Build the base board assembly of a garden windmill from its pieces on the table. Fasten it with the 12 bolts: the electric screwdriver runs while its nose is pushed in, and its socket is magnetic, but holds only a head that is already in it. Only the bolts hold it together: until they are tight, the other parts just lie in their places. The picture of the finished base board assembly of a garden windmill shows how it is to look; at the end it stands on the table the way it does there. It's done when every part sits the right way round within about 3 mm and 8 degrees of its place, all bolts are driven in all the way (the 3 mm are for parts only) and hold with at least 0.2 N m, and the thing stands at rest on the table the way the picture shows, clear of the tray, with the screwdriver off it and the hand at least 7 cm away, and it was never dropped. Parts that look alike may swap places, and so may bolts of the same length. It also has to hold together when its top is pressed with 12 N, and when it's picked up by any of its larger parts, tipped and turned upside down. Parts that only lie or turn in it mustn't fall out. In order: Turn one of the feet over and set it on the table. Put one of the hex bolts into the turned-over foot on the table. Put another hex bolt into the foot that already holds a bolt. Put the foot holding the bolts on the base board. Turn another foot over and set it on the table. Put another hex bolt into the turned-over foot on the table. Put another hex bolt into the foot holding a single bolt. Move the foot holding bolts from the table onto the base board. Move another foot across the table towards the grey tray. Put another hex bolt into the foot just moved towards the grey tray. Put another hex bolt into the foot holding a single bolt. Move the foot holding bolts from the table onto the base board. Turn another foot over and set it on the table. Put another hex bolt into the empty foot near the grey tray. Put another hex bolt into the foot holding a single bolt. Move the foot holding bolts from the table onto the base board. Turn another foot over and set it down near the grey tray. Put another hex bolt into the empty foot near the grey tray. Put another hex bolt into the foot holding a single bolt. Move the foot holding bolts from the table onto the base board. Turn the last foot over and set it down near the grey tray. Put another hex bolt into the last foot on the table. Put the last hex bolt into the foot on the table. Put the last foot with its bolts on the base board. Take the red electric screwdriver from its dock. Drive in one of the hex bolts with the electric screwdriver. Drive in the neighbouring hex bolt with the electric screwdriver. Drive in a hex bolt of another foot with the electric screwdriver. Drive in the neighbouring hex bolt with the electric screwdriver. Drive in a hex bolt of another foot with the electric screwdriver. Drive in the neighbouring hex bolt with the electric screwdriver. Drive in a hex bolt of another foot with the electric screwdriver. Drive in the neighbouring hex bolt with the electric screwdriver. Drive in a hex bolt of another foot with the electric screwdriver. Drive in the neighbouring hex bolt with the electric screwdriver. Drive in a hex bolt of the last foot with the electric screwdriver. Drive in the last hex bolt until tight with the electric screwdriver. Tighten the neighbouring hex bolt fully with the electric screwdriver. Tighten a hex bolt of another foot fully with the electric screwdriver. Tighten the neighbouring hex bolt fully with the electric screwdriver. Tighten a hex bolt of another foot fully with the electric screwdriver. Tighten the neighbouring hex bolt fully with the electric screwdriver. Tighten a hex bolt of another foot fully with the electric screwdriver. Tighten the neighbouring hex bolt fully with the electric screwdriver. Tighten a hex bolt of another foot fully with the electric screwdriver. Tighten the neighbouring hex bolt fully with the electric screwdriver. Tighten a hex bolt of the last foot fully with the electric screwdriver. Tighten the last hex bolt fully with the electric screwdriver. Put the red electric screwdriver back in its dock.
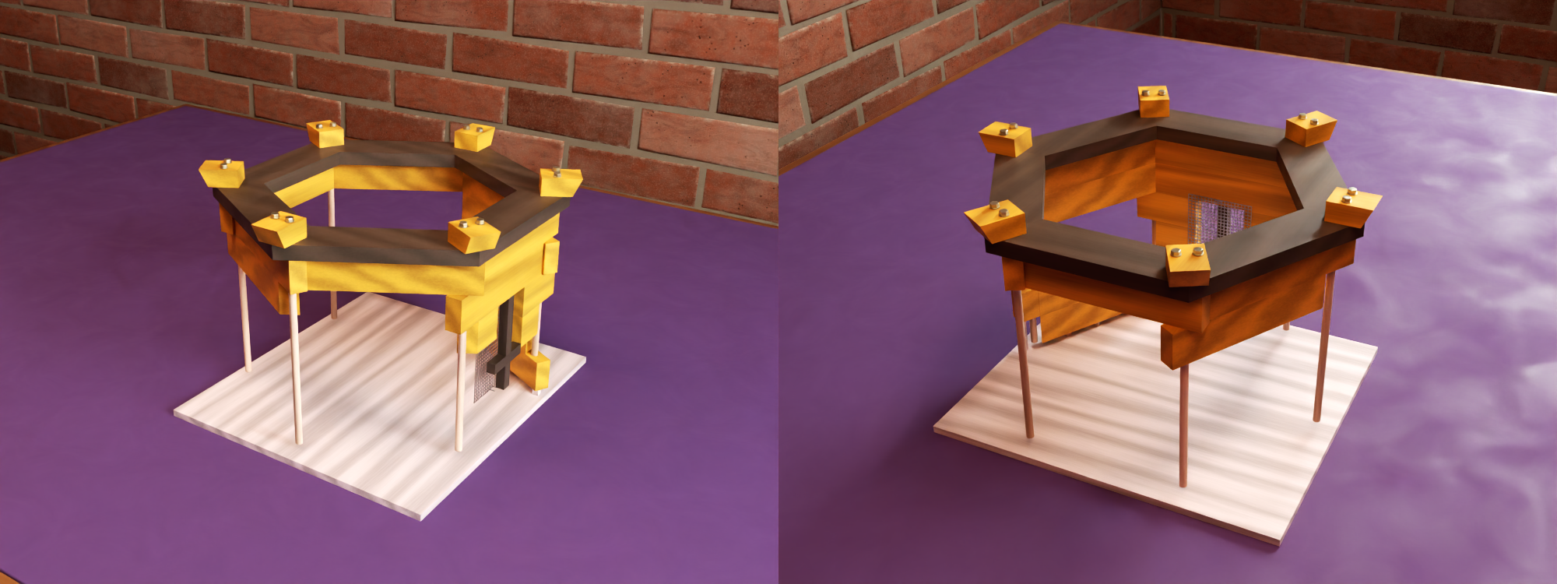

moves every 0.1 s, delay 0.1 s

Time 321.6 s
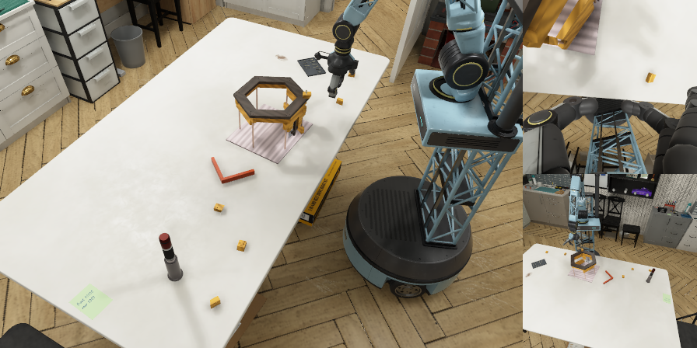C547 R577744597501600504548496588036t500469658i530625657m500528660r470625657e621575565

R490517532500509499500
R493514523500505500500
R496511514501503500500
R498506506
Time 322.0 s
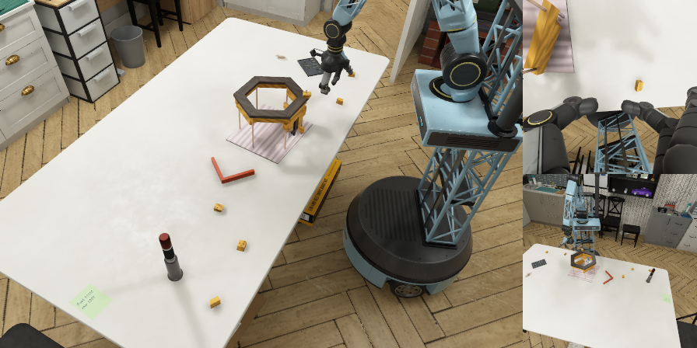C547 R574751610503600503557496582036t500469658i530625657m500528660r470625657e612580572

hold
hold
hold
hold
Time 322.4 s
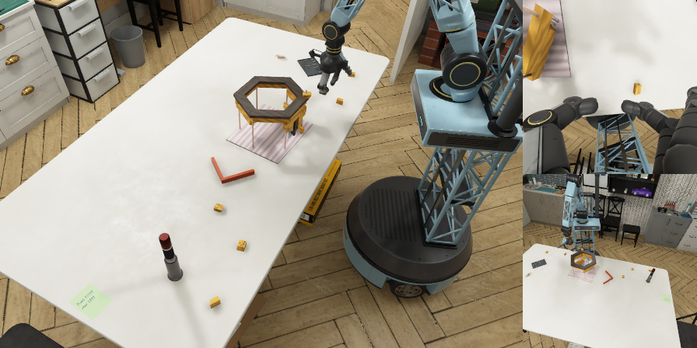C547 R573752610503600504558495581036t500469658i530625657m500528660r470625657e611580572

hold
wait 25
R500498500
R501492501
R504488503500498500500t500503500m500497500
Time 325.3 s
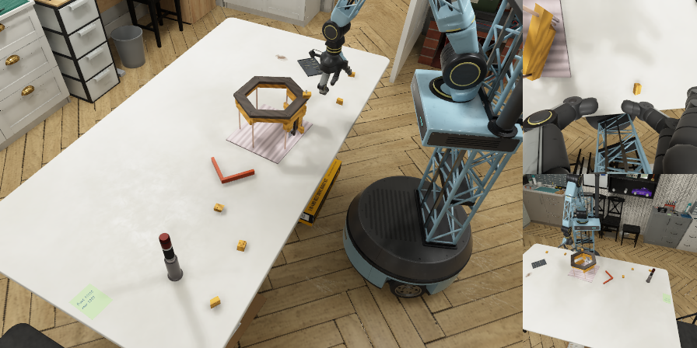C547 R573752610503600504558495581036t500469658i530625657m500528660r470625657e612580572

R508489506500492500500t500502500m500499500
R511495509500485500500t500503499i500496504m500496498r500496504
R512501510500477500500t500504499i500493506m500495498r500493506
R513504510500471500500i500493506m500495498r500493506
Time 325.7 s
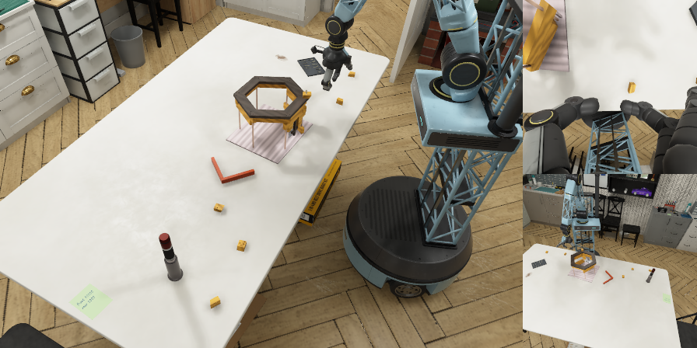C547 R576748613502600505548495587032t500471658i530624657m500526660r470624657e617578573

R512505509500468500500i500492506r500492506
R511505508500467500500t500503500i500492506m500497500r500492506
R510505508500467500500t500503499i500492506r500492506e513500523
R510505507500468500500t500499501i500510492m500503502r500510492
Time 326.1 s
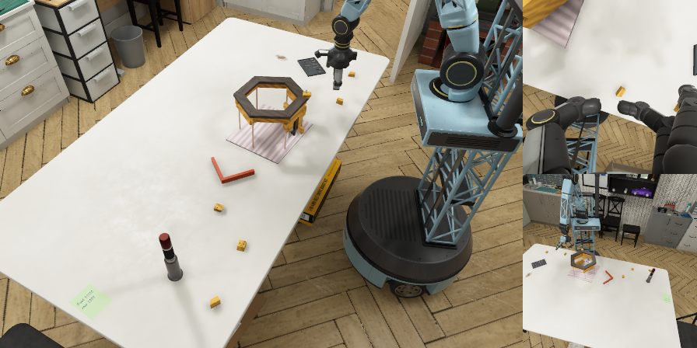C547 R582750617500600506499494600023t500475657i530613666m500521658r470614666e622577582

R509505507499468500500
R508506506499468500500i500510492r500510492
R507507506500468500500i500504496m500501501r500504496
R507507506500468500500
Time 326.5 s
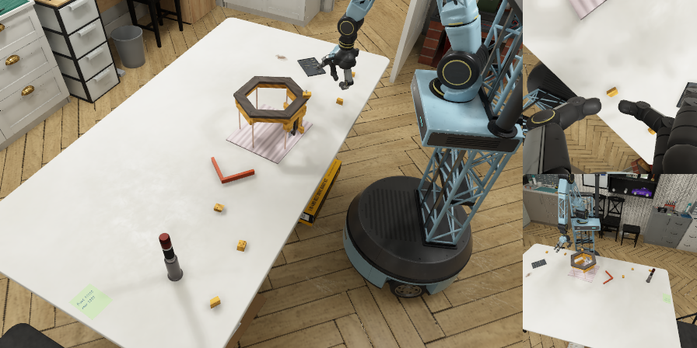C547 R585752619498600504458495591026t500474658i530623658m500524660r470623658e626578589

R507506505500468500500
R507506505500468500500i500504496r500504496
R506507504500468500500
R505509504500468500500i500505496r500505496
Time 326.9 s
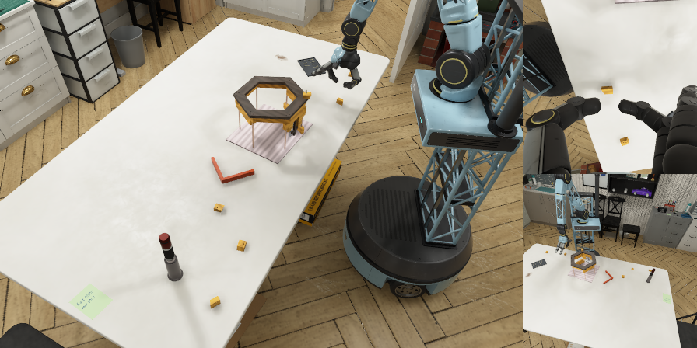C547 R588755622496600503421495561027t500474658i530621661m500524660r470621660e629579597

R505509504499468500500r500505496
R505509504499468500500r500503497
R505510504500468500500i500501499
R504511504500468500500
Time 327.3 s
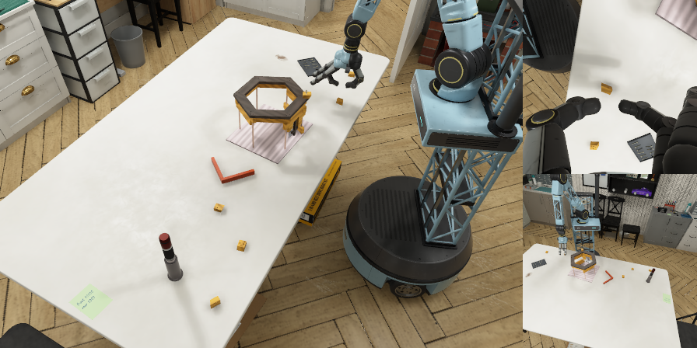C547 R590759623495600501402495518027t500474658i530625657m500524660r470625657e633582607

R504512503500468500500r500503497
R504512503500468500500
R503513502500468500500
R502513502500469500500
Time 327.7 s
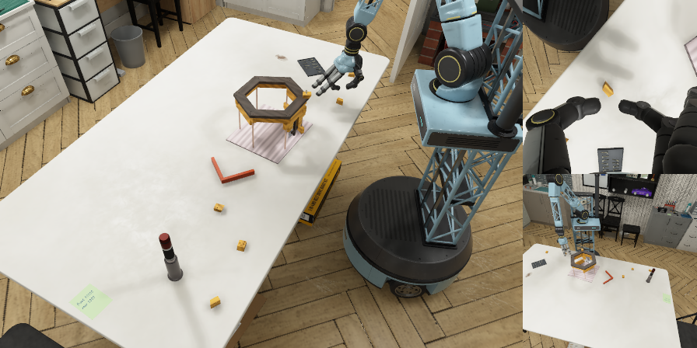C547 R591764624496600499405495470027t500474658i530625657m500524660r470622659e634586616

R502514502500468500500e504515525
R501515502500470501500
R500515501500474501500
R500514500500481500500
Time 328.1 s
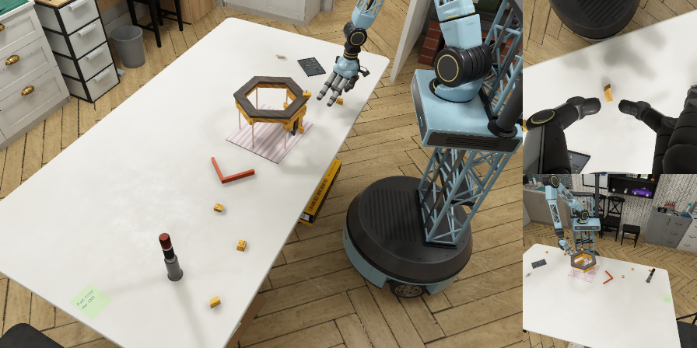C547 R592770625497600497428495430027t500474658i530625657m500524660r470623659e636592626

R500514499500490500500
R501513500
R500507500500500500500
hold
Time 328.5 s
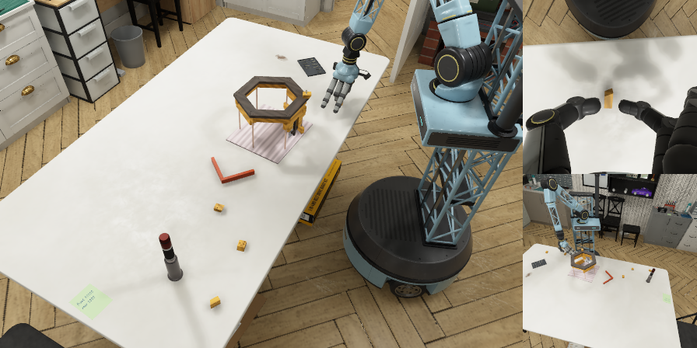C547 R592776625497600496442495418027t500474658i530625657m500524660r470623659e632597630

hold
hold
hold
hold
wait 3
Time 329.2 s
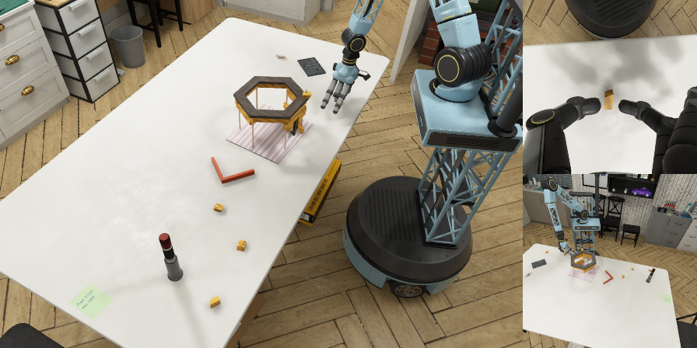C547 R592776625497600496442495419027t500474658i530625657m500524660r470623659e631597629

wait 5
R500503500
R500508500
R499511501
R499510501500501500500
R499507500
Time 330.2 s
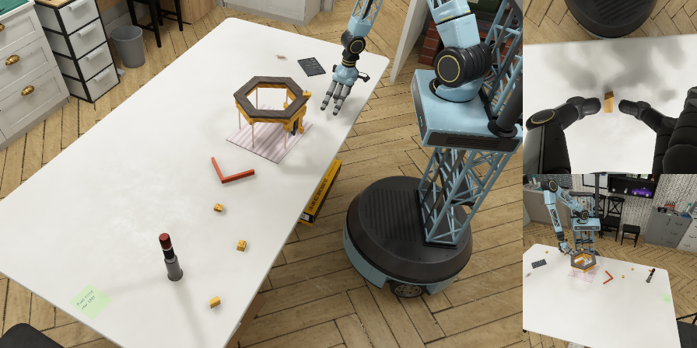C547 R592779625497600496442495419027t500474658i530625657m500524660r470623659e628599630

R499506500
R500505500
R500504500
R500502500
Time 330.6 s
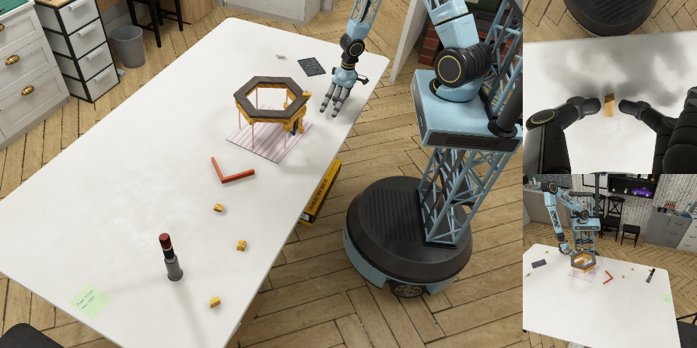C547 R592782625497600495442495419027t500474658i530625657m500524660r470623659e624601630

R499502500
hold
hold
hold
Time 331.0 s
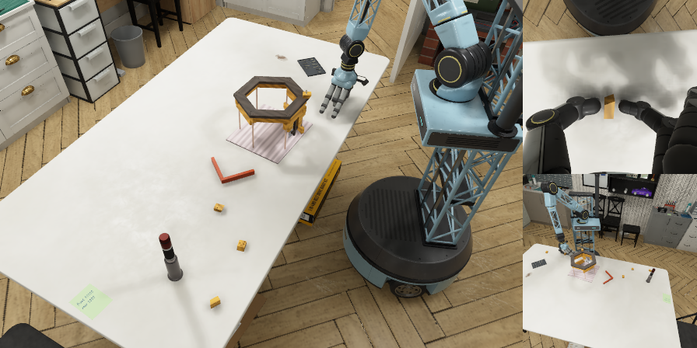C547 R592783625497600496442495419027t500474658i530625657m500524660r470623659e623601630

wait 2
Rt500503500m500497500r500502498
Rt500505500m500495500
Rm500495500
Rt500504500m500495500
Rt500503500m500495500
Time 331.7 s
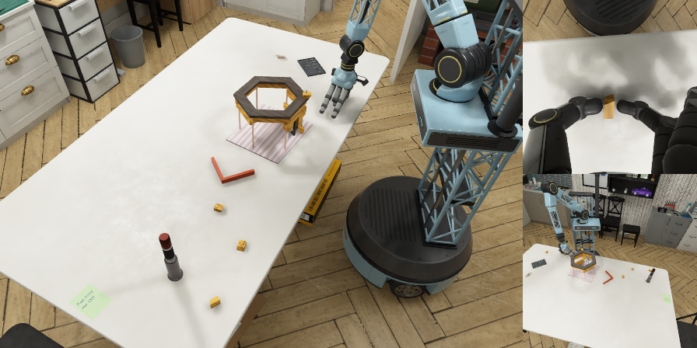C547 R592783625497600496442495419018t500478658i530625657m500519660r470622660e623601630

Rt500503500m500495500
Rt500504500m500495500
Rt500499500m500499500
Rt500501498i500497502m500497498r500501499
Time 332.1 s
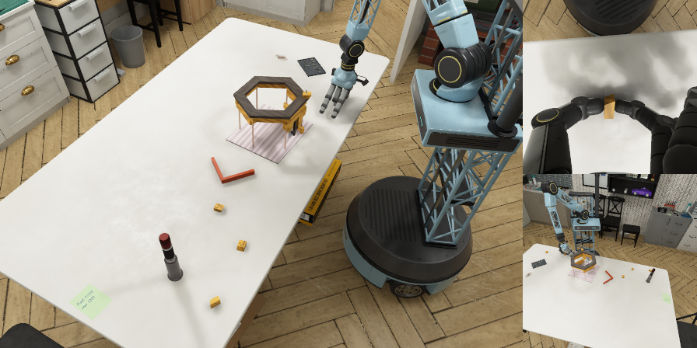C547 R592783625497600496442495419012t500480659i530625657m500515661r470622660e623601630

Ri500495505r500499501
Rt500503498i500493506m500496498r500498502
Ri500492506m500497499r500498502
Rt500502500r500498502
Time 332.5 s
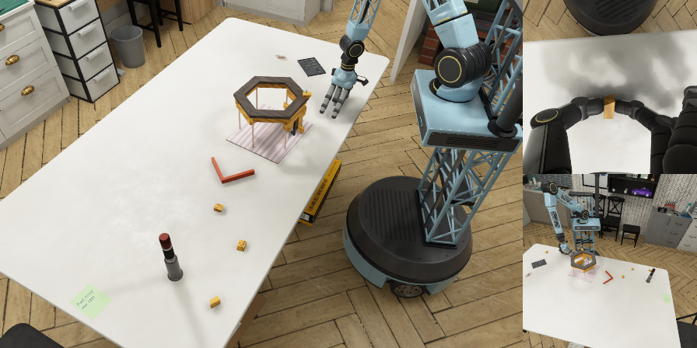C547 R592783625497600496442495419012t500480657i530621661m500515660r470620661e623601630

Ri500495504r500498502
Ri500496503
Rr500499501
Rt500502499
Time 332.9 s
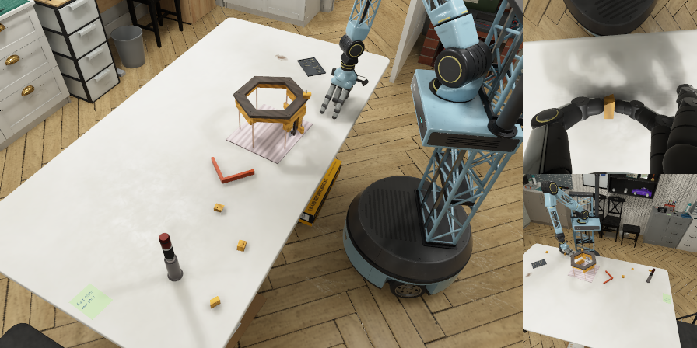C547 R592783625497600496442495419011t500480658i530613667m500515660r470616664e623601630

hold
hold
Ri500499500
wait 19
R500497500
R500491499
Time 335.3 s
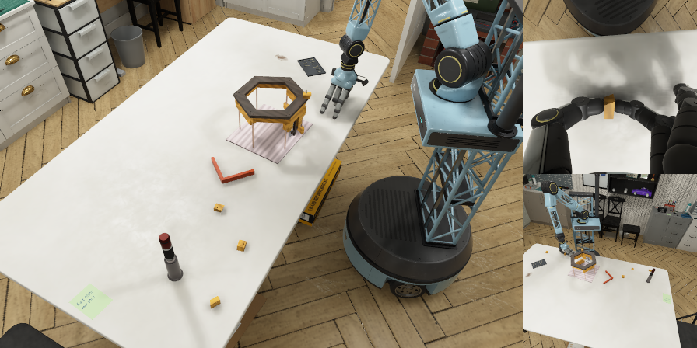C547 R592783625497600496442495419011t500480658i530610668m500515660r470617664e623601630

R500484500500500499500
R500480501499500498500
R499478501497500496500
R499476501496500494500
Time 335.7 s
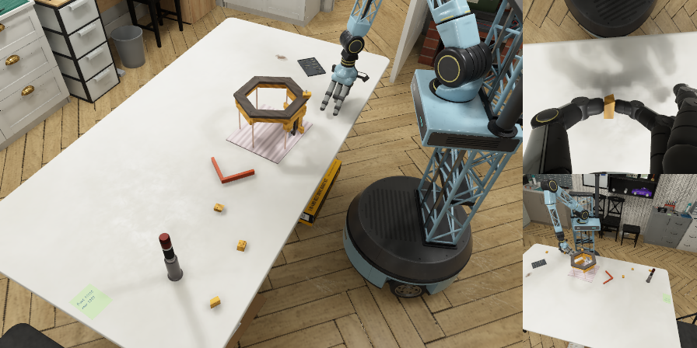C547 R591777625498600495442495419011t500480658i530610668m500515660r470617664e630598630

R499475500494500492500
R498474499493500491500
R498474499493499490500
R498474499492499489500
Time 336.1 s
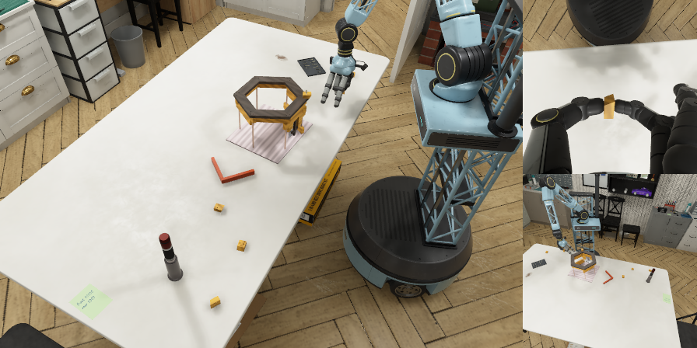C547 R591766625508599489441496419011t500480658i530610668m500515660r470617664e643597635

R498475499492500488500
R498475499491500487500
R496474497491499487500
R495474496491499486500e491512510
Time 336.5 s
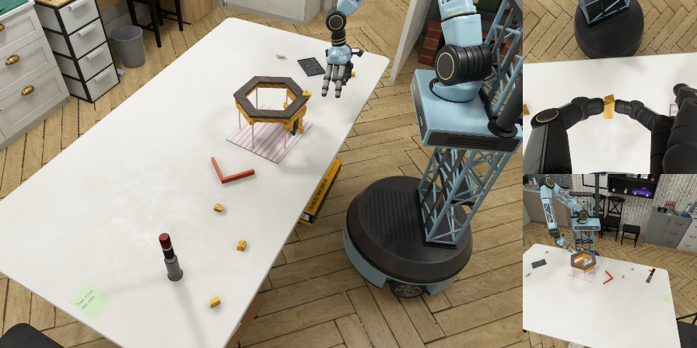C547 R591755625524595478441496419011t500480658i530610668m500515660r470617664e645598637

R494475495490500485500
R493477495490500484500
R492477492489502484500
R490475489488506483500
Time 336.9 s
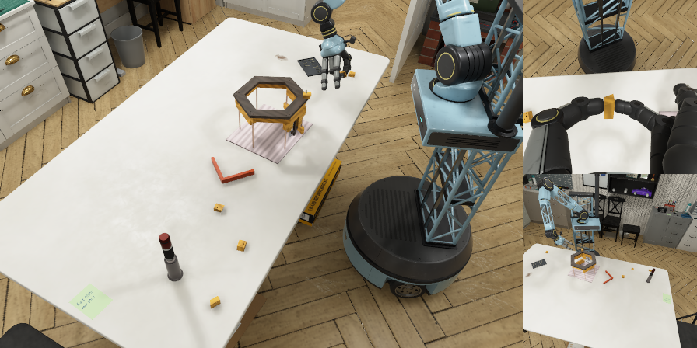C547 R589743622544583465441497419011t500480658i530610668m500515660r470617664e639604641

R489475486486511481500
R486476482484515480500
R483479480482518480500
R479481481481520482500
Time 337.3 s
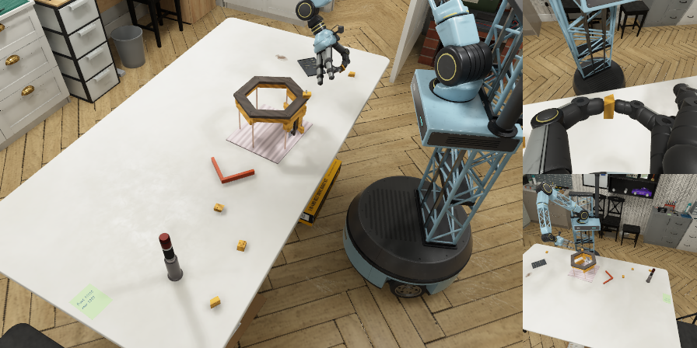C547 R585733616553564445430497429011t500480658i530610668m500515660r470617664e633611645

R477483484481522485500
R475485486481523487500
R473486489481524489500
R472488492482525491500e513528522
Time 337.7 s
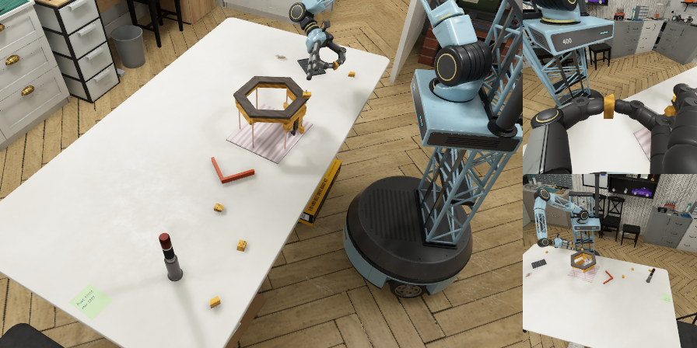C547 R575724608543535417412498453011t500480658i530610668m500515660r470617664e630623652

R471489494483526494500
R471490495483527496500
R469490495485529498500
R467489496489530499500
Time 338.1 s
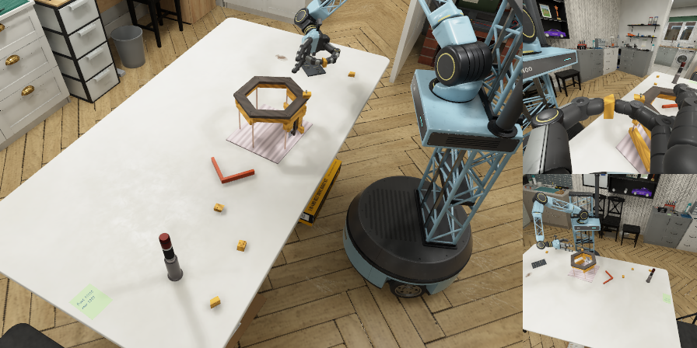C547 R562718605513510401401499487011t500480658i530610667m500515660r470617664e637632660

R466488497493530499500
R465489497496530500500
R464492497499529500500
R464495497500528499500
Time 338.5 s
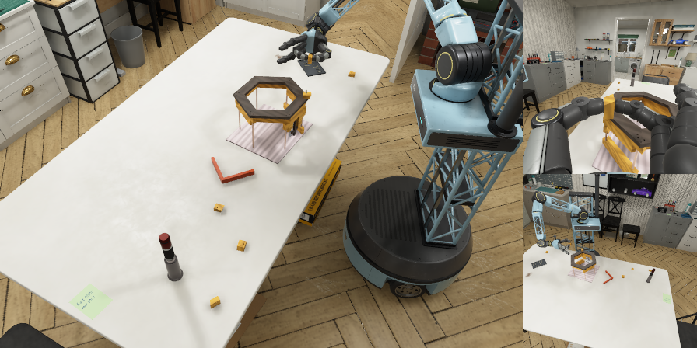C547 R546713604473499404404499527011t500480658i530610667m500515660r470617664e647632663

R463501497500526499500
R463510497500525500500
R469520498500523500500
R481531498500519499500
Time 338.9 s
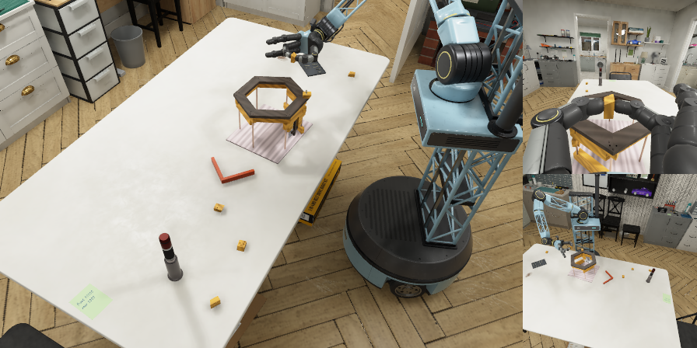C547 R528713603438498422422499563011t500480658i530610667m500515660r470617664e654635666

R492534499500514499500
R498529498500508499500
R500519498
hold
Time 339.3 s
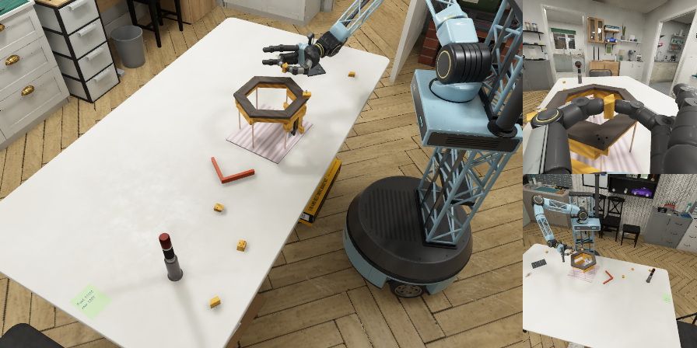C547 R524724604426498433433500574011t500480658i530610667m500515660r470617664e657645671

R500503500
hold
hold
hold
hold
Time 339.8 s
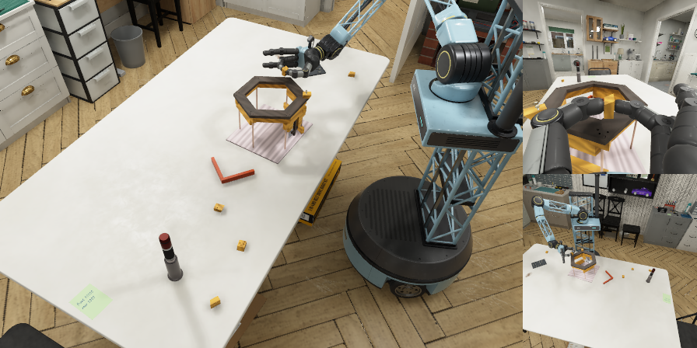C547 R524726603426499433433500574011t500480658i530610667m500515660r470617664e656647671

Rm500496498
hold
hold
R500502499
R500507499501500500500
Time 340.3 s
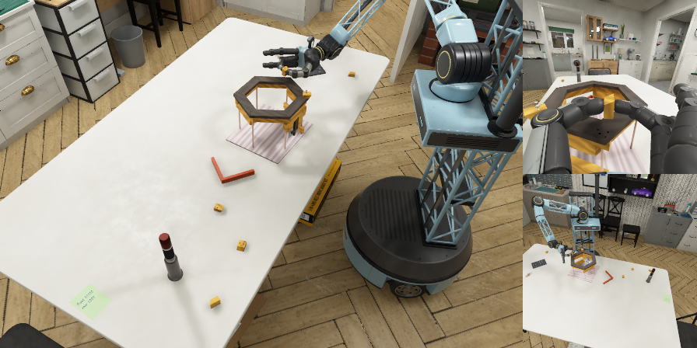C547 R524726603426499433433500574011t500480658i530610667m500514660r470617664e656647671

R499511499
R499510500
R500508500
R500505500
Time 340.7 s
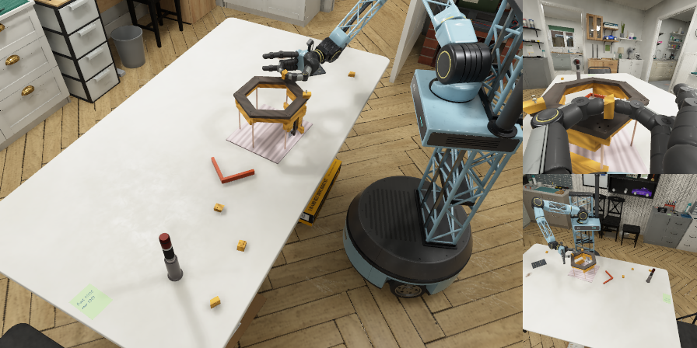C547 R524730603426499433433500574011t500480658i530610667m500514660r470617664e655649672

R500504500
R500503500
R500502500
hold
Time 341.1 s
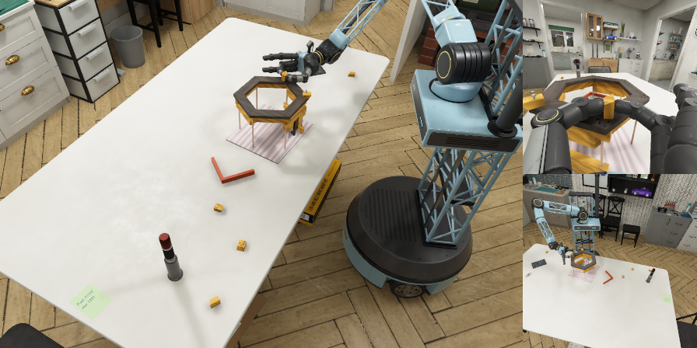C547 R524732603426499433433500574011t500480658i530610667m500514660r470617664e655651672

hold
R500500500
hold
Rt500501500m500498499
Rm500499500
Rt500499500m500501500
hold
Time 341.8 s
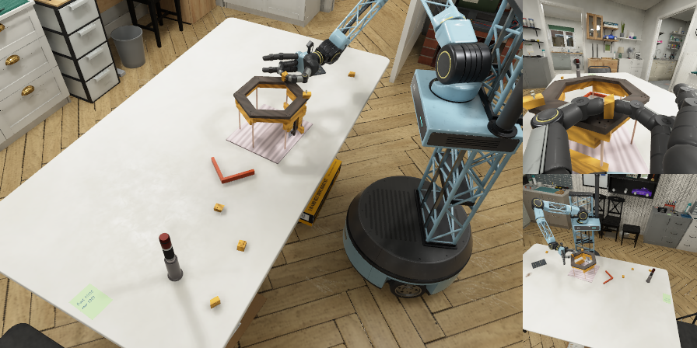C547 R524732603426499433433499574011t500480658i530610667m500515660r470617664e655651672

Rt500499500m500501500
Rt500498500m500501500
Rt500496500m500503500
Rt500494500i500505497m500507500r500503498
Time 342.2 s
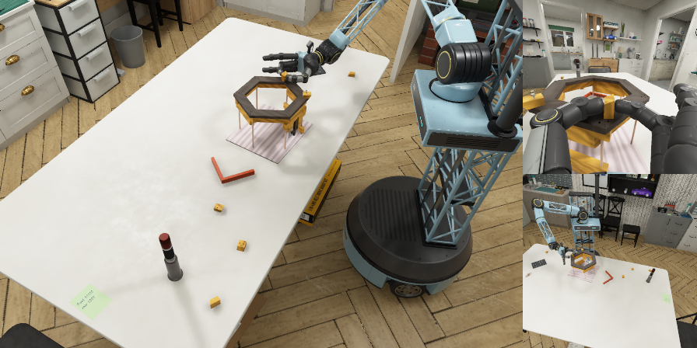C547 R524732603426499433433499574014t500479658i530610667m500516660r470617664e655651672

Rt500496500i500509494r500505496
Rt500499500i500510493r500506495
Ri500509493
Ri500506495r500504496
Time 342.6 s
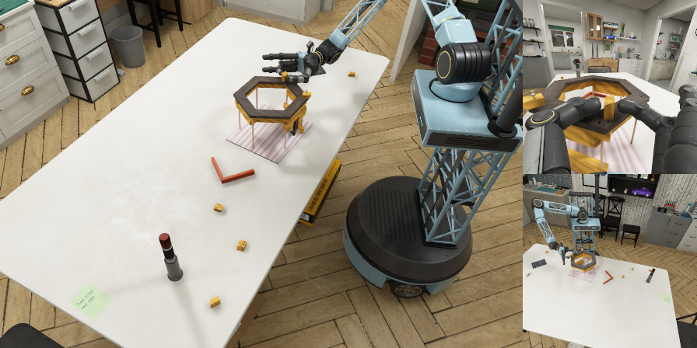C547 R524732603426499433433499574025t500474658i530618663m500522660r470620661e655651672

hold
Ri500502498r500502498
Rr500505496
Ri500501499
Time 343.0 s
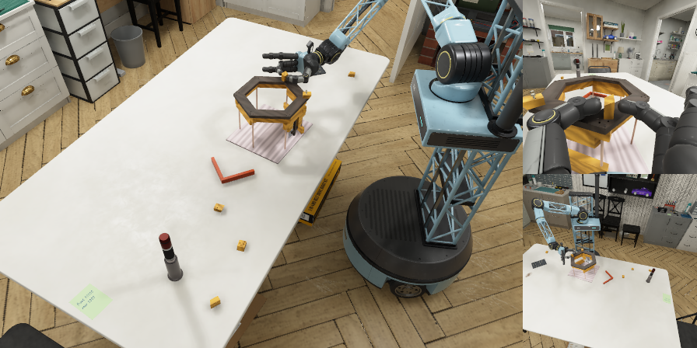C547 R524732603426499433433499574025t500475658i530624658m500523660r470621661e655651672

Rr500503497
hold
hold
hold
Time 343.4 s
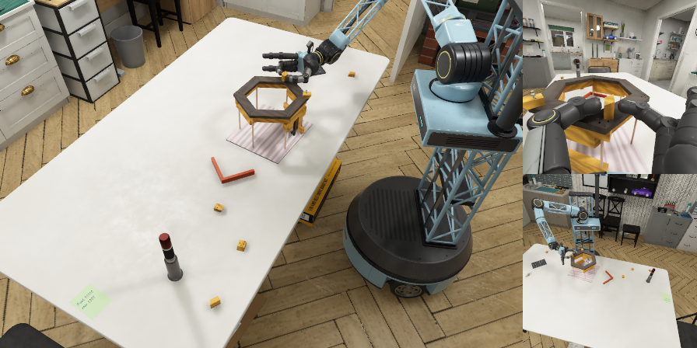C547 R524732603426499433433499574025t500475658i530624657m500523660r470625657e655651672

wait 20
R500497500502500499500t500497500m500503500
R500492500505500496500t500494500m500506500
R500487499508500493500
R500486499510500490500e501451480
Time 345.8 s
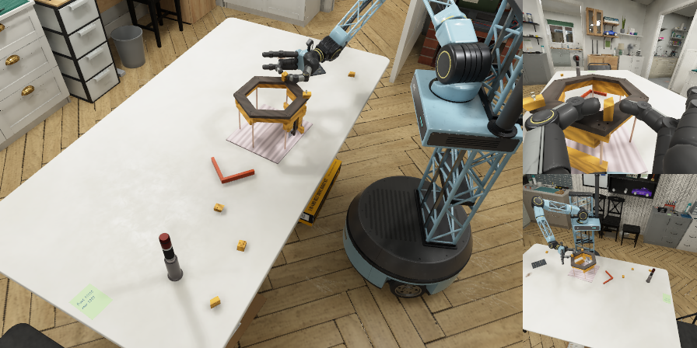C547 R524730603426505433433499574032t500472658i530624657m500527660r470625657e655647671

R500487499511500488500
R500489500512501487500
R499490499513501487500
R499490499513500487500e490445461
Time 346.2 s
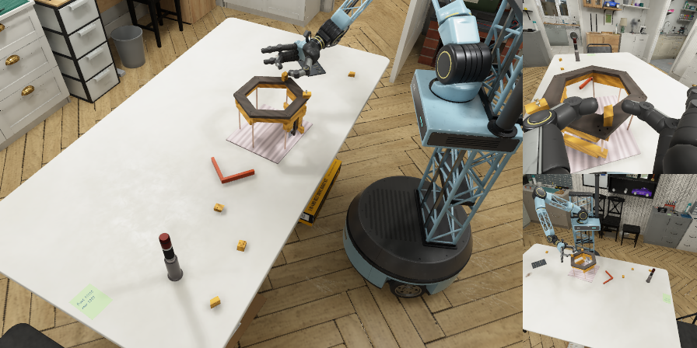C547 R524726603428528437434499575036t500469658i530624657m500529660r470625657e653625661

R499489500514500486500e492450460
R499488500515501484500e493451456
R499488499515502484500e490451449
R499489498515504484500e487453444
